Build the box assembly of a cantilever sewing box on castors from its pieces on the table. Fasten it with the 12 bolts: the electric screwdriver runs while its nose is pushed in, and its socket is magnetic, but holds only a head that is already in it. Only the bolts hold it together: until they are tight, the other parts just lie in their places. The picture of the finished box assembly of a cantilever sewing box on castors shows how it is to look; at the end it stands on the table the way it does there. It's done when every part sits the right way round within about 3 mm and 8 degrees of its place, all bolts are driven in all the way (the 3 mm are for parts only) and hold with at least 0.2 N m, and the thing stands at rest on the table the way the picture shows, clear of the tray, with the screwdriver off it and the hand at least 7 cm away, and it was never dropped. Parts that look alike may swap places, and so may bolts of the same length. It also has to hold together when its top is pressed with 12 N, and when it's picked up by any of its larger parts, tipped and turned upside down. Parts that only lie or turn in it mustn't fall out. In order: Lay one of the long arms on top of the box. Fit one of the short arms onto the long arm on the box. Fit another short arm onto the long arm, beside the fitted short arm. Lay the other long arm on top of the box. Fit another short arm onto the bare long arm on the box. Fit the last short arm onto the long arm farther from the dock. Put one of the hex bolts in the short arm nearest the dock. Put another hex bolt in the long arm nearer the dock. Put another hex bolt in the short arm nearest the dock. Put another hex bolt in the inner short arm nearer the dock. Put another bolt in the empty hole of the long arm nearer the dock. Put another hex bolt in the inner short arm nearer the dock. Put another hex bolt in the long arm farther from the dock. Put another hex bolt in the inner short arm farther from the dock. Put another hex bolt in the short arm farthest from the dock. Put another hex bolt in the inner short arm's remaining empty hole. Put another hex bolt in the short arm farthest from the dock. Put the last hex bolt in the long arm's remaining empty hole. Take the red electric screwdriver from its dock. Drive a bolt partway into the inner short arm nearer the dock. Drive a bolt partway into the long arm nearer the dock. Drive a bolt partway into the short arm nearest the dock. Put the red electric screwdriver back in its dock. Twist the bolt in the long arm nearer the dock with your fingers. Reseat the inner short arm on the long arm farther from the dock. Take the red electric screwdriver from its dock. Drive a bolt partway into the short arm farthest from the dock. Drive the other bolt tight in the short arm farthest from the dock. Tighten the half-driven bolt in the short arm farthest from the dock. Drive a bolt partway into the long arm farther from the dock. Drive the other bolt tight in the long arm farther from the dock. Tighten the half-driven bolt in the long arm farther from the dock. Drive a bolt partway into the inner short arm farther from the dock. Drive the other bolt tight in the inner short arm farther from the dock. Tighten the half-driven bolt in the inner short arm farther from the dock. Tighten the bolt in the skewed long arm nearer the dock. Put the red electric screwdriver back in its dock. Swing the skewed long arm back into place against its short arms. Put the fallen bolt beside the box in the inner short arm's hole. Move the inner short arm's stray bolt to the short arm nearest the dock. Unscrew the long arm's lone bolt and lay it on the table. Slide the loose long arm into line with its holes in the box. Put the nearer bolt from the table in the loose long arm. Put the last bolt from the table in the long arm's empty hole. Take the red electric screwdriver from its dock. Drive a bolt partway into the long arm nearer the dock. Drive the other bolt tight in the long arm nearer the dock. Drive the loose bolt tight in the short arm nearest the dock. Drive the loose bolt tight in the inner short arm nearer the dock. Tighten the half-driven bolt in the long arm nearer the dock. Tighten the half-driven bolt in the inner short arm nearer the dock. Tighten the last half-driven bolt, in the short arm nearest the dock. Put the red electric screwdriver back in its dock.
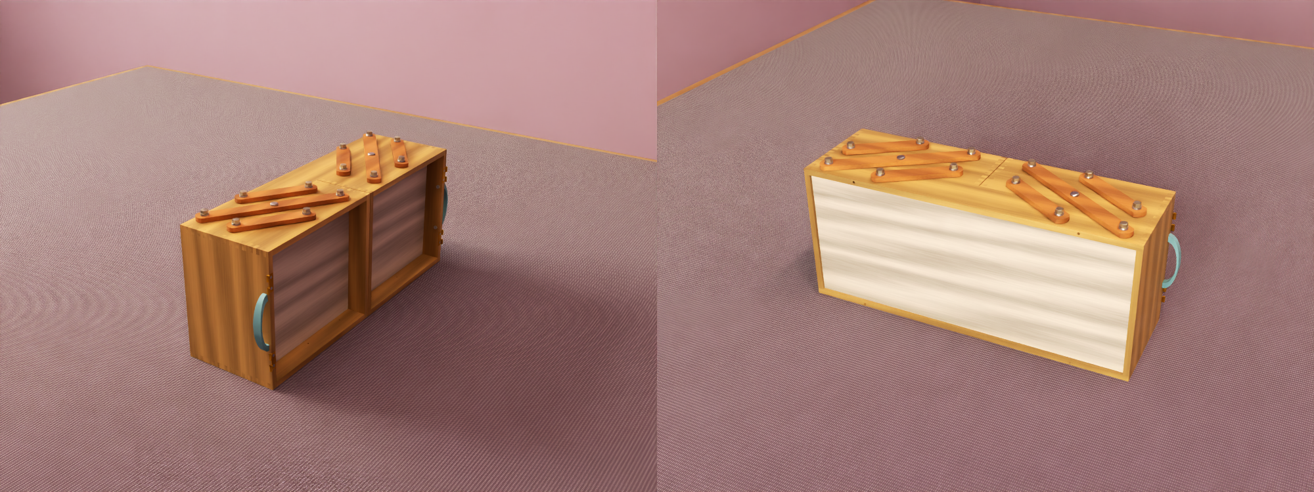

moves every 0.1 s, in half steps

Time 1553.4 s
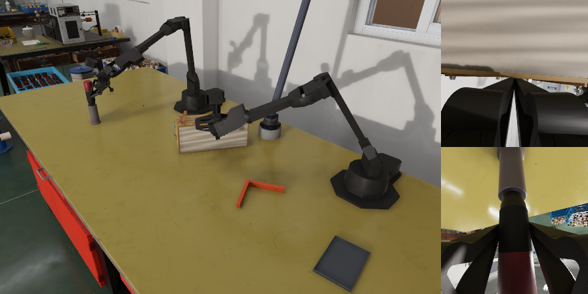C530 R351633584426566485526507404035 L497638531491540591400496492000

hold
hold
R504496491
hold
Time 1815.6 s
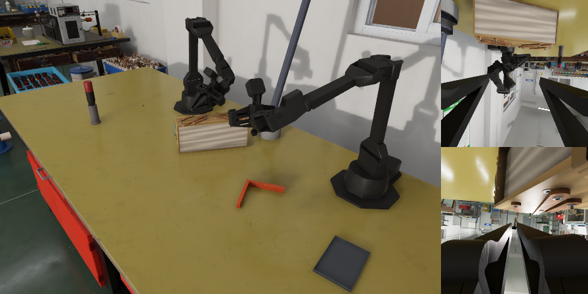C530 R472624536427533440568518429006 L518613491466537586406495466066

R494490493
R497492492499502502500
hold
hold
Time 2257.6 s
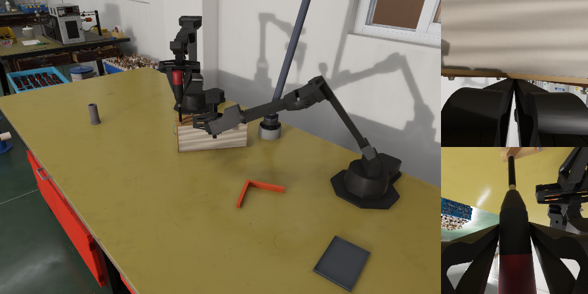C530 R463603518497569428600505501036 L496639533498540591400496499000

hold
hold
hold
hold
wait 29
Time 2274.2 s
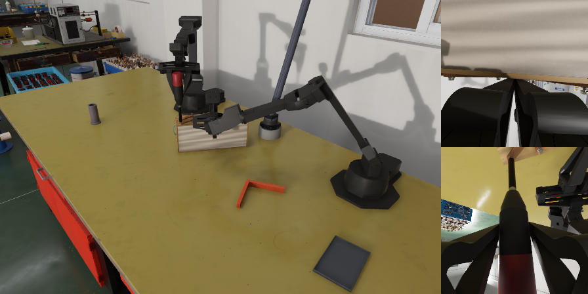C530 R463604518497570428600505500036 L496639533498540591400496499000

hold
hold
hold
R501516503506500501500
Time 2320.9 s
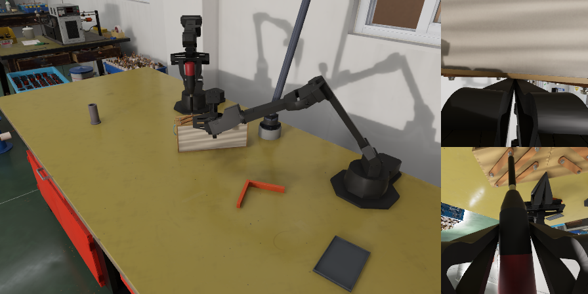C530 R472601537503569428599505509036 L496639533498540591400496499000

R496480500
R496480500
R496480500
hold
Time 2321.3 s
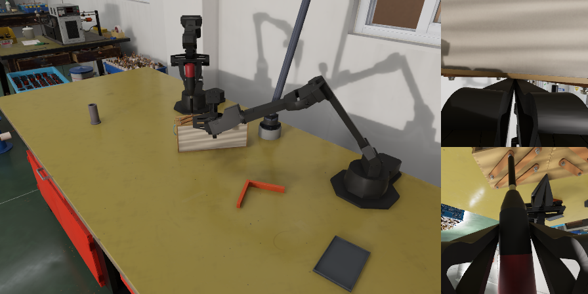C530 R472602537503569428599505509036 L496639533498540591400496499000

R496476500
R496476500
hold
hold
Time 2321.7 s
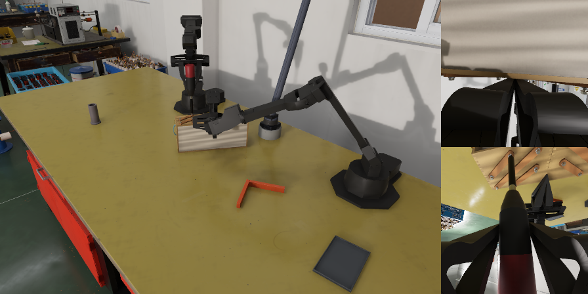C530 R472602537503569428599505509036 L496639533498540591400496499000

hold
hold
hold
hold
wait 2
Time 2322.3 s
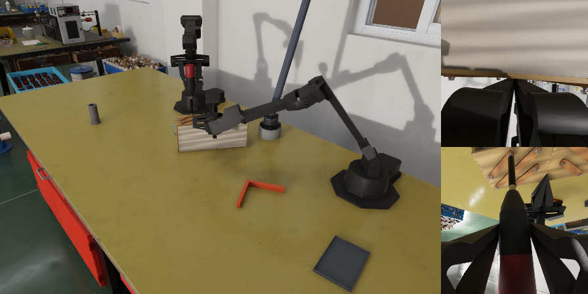C530 R472602537503569428599505509036 L496639533498540591400496499000

hold
R495478498
R494480493494502499500
R493480490
R493478490
R493478490
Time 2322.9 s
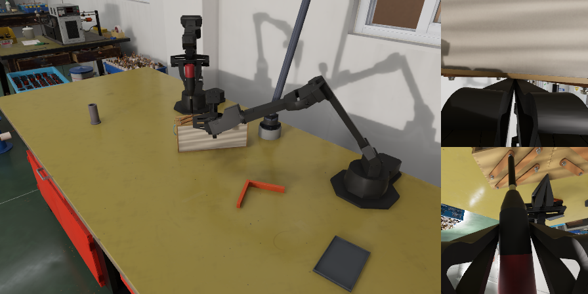C530 R472602537503569428599505509036 L496639533498540591400496499000

R493478490
R493478490
hold
R497476492
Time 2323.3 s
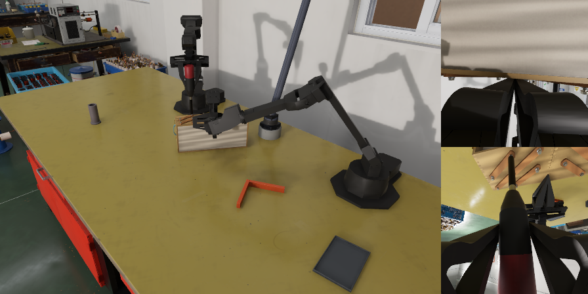C530 R472603536503569428600505509036 L496639533498540591400496499000

R501480494494500499500
R501482494
R496482494
R494482493494502499500
hold
R496482494
R500482496494500499500
R504482495
R506482496
R506482496495498502500
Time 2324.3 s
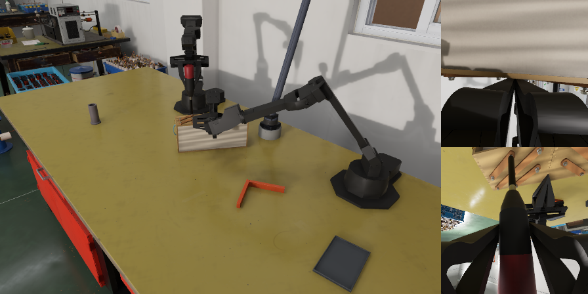C530 R472603536503569428600505508036 L496639533498540591400496499000

hold
R502482496
R497482497494500499500
R495482496494502499500
R494482495
hold
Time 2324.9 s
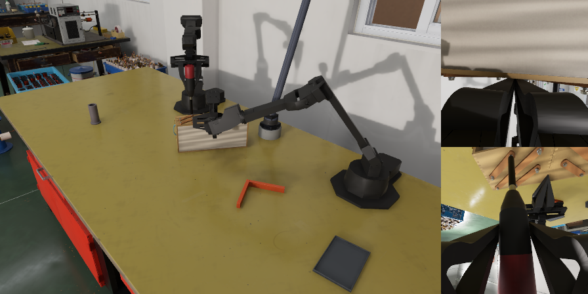C530 R472603536503569428599505509036 L496639533498540591400496499000

R495482496
hold
hold
hold
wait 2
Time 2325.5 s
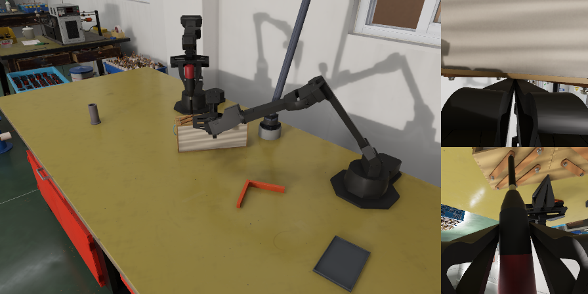C530 R472603536503569428599505509036 L496639533498540591400496499000

hold
hold
hold
hold
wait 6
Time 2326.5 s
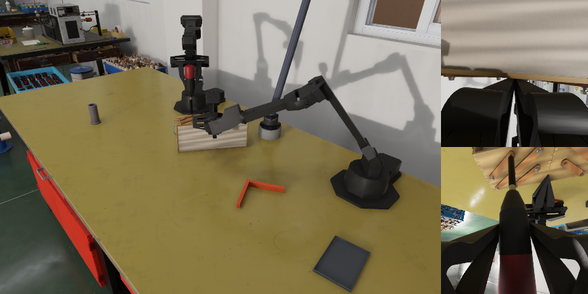C530 R472603536503569428599505509036 L496639533498540591400496499000

hold
hold
hold
hold
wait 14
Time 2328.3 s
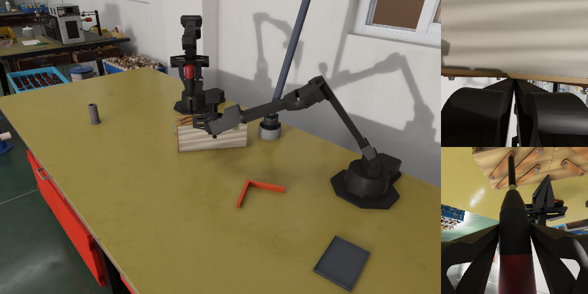C530 R472603536503569428599505509036 L496639533498540591400496499000

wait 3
R497484497
R499490497496500498500
R503496499498500499500
R503498497500500500500
R503502497
R502510496504500500500
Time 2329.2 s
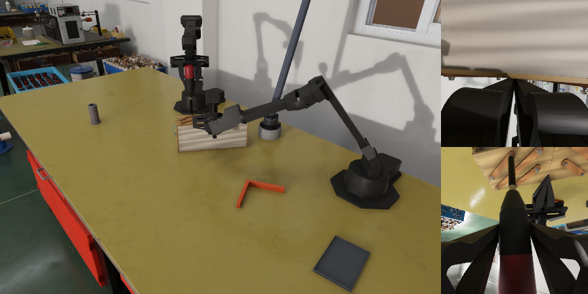C530 R472603536503569428600505508036 L496639533498540591400496499000

R502516496506500501500
hold
R501512498
R502514501506500501500
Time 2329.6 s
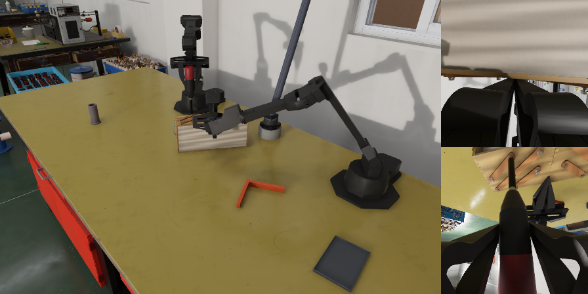C530 R472604536502570429600505508036 L496639533498540591400496499000

R502516501
hold
hold
hold
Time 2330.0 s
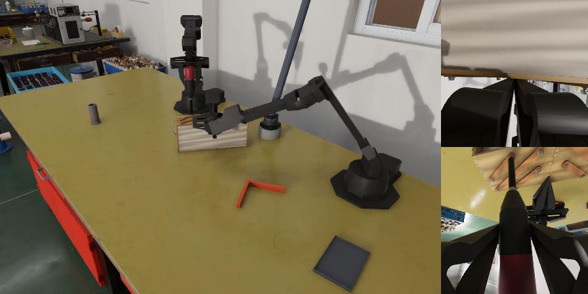C530 R472604536502570429600505508036 L496639533498540591400496499000

hold
hold
hold
R501514503
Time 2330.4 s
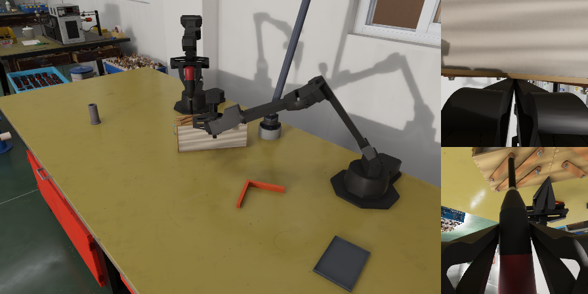C530 R472604536502571429600505508036 L496639533498540591400496499000

hold
R501514503
R502516501
hold
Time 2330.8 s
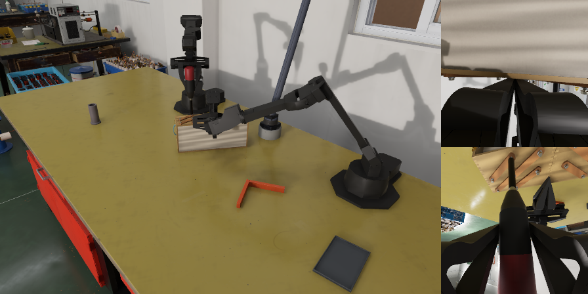C530 R472605536502571429600505508036 L496639533498540591400496499000

hold
hold
hold
hold
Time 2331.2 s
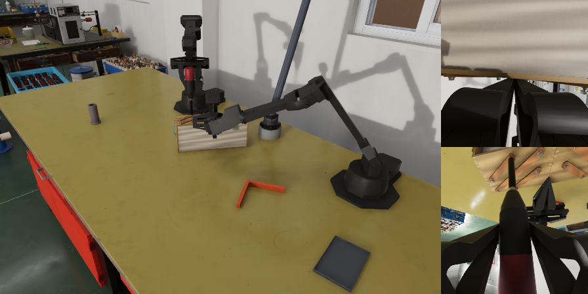C530 R472605536502571429600505508036 L496639533498540591400496499000

hold
hold
hold
R502514501
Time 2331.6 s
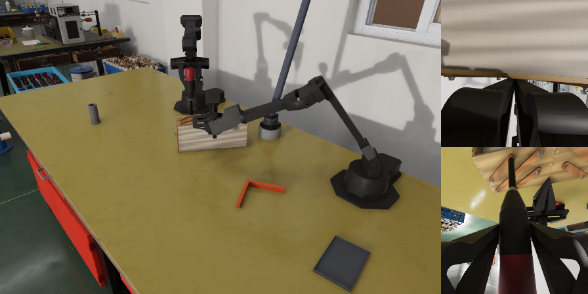C530 R472605536502571430600505508036 L496639533498540591400496499000

hold
hold
R501514503
R502514501504498500500
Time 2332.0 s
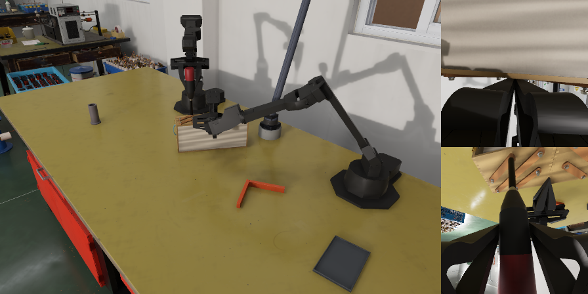C530 R472605536502571430600505508036 L496639533498540591400496499000

hold
hold
R502514501505500498500
hold
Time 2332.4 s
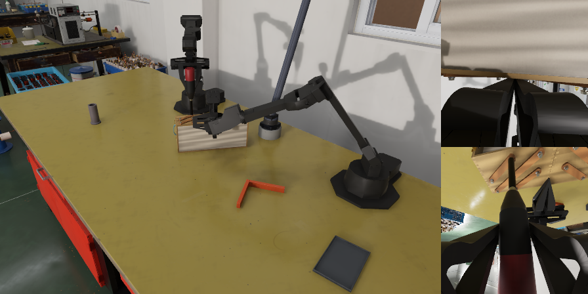C530 R472605536503571430599506509035 L496639533498540591400496499000

hold
R500514500505502498500
hold
hold
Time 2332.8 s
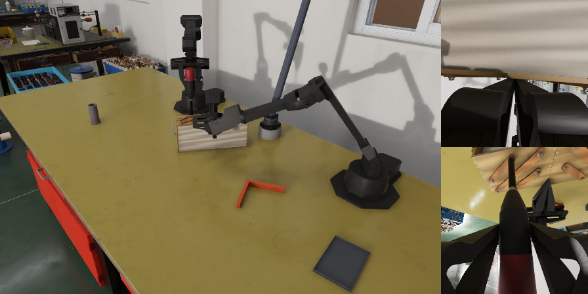C530 R472605536503571430599506510036 L496639533498540591400496499000

R499514502
hold
hold
hold
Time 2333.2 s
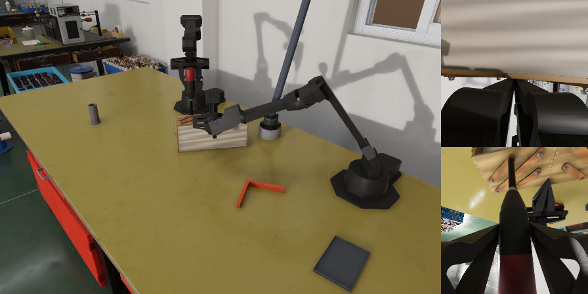C530 R472605536503571430599506510036 L496639533498540591400496499000

hold
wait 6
R500500500501502498500
R500470496492500499500
R501450494487500499500
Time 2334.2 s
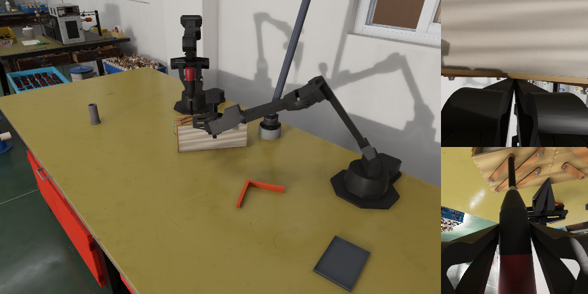C530 R472605536503571430599505510036 L496639533498540591400496499000

R500442491485500500500
R500442491
R500436491
R501436494487500499500
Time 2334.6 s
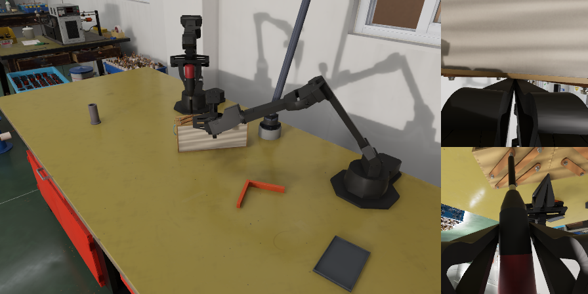C530 R472603535503570429599506509036 L496639533498540591400496499000

R500440496
R501444498489500500500
R499446497489500500500
hold
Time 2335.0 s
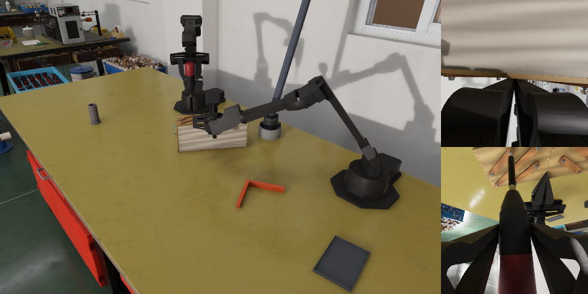C530 R472600536503571429599505509036 L496639533498540591400496499000

hold
hold
R500456496
hold
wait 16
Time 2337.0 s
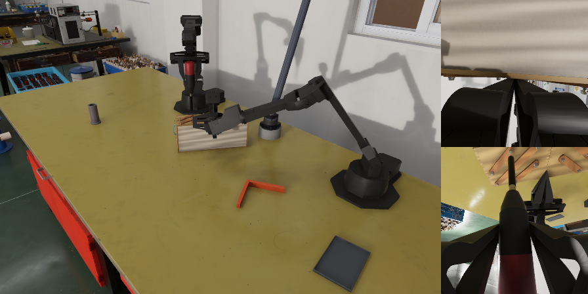C530 R472599536503571429599505509036 L496639533498540591400496499000

hold
hold
hold
hold
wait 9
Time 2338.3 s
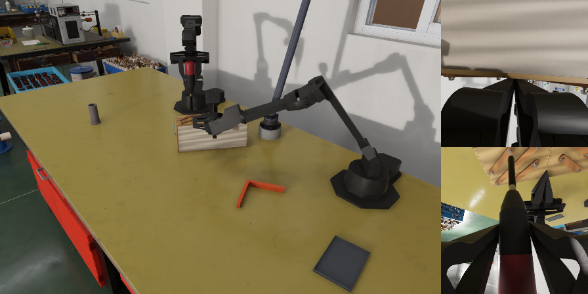C530 R472599536503571429599505509036 L496639533498540591400496499000

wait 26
R505462494489498500500
R514462489
R530460483489494500500
R546460476489490500500
